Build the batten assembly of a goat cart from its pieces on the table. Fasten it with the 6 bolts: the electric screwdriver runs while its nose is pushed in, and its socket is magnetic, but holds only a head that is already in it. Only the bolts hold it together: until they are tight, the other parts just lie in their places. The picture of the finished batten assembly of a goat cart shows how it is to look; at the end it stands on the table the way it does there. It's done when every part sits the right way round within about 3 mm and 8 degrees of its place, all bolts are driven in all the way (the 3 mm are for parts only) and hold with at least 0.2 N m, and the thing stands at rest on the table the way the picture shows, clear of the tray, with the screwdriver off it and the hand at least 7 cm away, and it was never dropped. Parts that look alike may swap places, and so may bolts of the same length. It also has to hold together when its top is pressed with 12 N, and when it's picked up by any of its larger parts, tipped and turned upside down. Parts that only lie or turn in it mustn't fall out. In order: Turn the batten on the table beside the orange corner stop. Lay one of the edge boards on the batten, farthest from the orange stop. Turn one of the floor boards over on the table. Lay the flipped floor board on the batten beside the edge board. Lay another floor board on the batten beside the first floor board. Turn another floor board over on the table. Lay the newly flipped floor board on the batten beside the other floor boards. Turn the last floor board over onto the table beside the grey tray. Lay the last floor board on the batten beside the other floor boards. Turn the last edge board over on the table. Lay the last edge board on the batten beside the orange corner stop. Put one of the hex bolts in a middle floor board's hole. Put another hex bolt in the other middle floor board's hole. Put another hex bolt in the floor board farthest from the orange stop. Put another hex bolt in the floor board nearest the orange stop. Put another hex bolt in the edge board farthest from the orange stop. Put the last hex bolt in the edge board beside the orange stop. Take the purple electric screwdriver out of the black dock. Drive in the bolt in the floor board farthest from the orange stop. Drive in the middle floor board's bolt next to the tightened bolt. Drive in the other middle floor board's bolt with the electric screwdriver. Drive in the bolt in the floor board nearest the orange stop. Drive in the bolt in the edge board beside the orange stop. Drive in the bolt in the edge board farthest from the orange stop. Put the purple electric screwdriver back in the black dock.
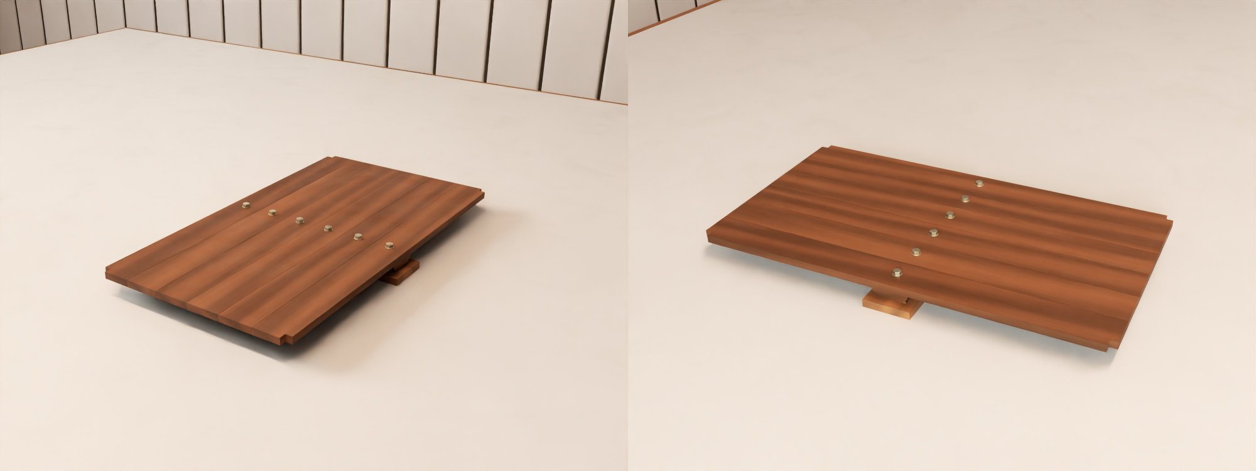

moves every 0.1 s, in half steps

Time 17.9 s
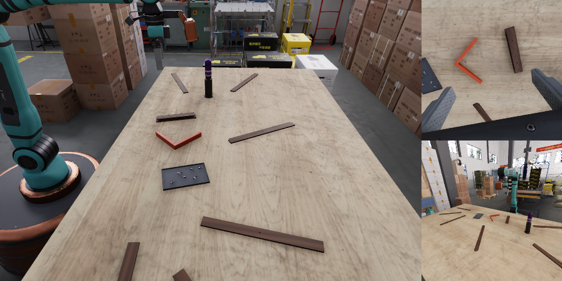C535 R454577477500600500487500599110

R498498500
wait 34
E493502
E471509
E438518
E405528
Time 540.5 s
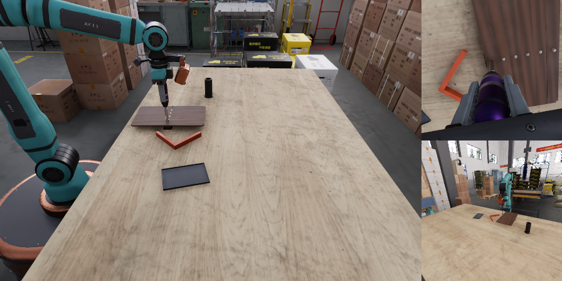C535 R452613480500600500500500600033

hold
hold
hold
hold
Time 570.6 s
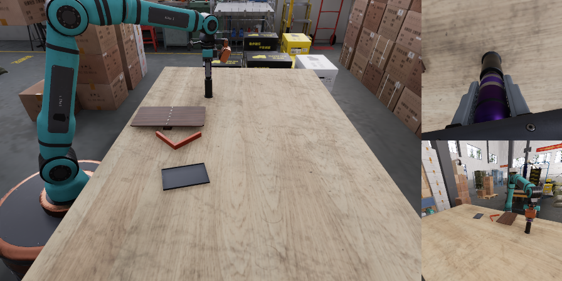C535 R495617555500600501500499600033

R500492496
hold
hold
hold
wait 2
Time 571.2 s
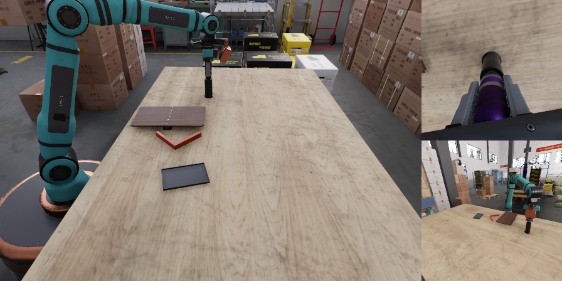C535 R495617555500600501500499600033

R500496496500500498529
hold
hold
hold
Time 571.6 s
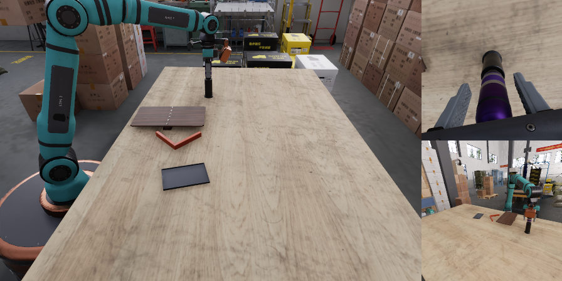C535 R496617555500600501500499600062

hold
hold
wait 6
R500488498
R500476500
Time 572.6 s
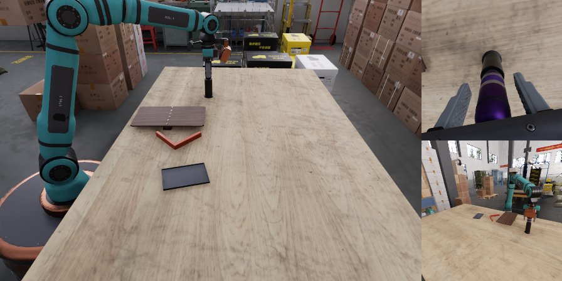C535 R496616555500600501500499600062

R500456500
R498436500
R500412496
R502398494
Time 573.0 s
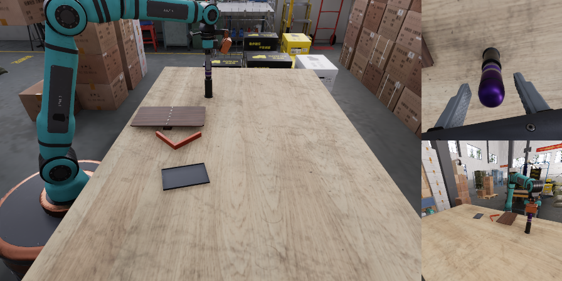C535 R496605555500600501500499600062

R502398492
R498410494
R496434498
R496456500
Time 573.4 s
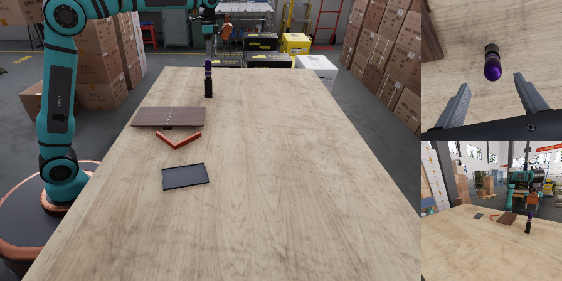C535 R496590555500600501500499600062

R498478500
hold
hold
hold
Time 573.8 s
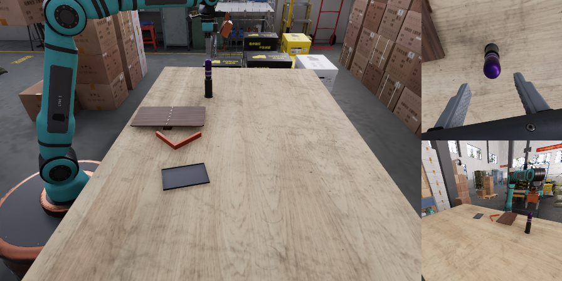C535 R496589555500600501500499600062

hold
hold
hold
hold
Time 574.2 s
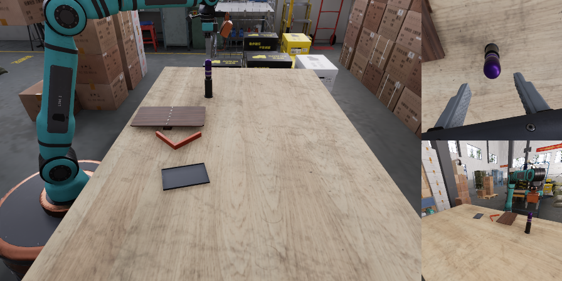C535 R496589555500600501500499600062

hold
hold
hold
hold
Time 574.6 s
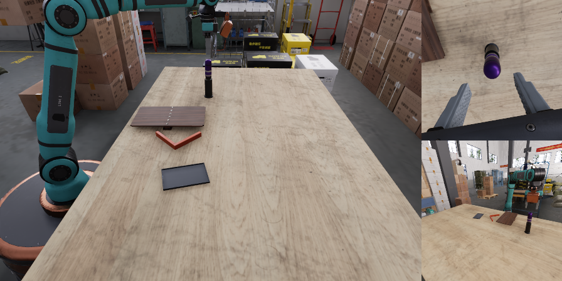C535 R496589555500600501500499600062

done
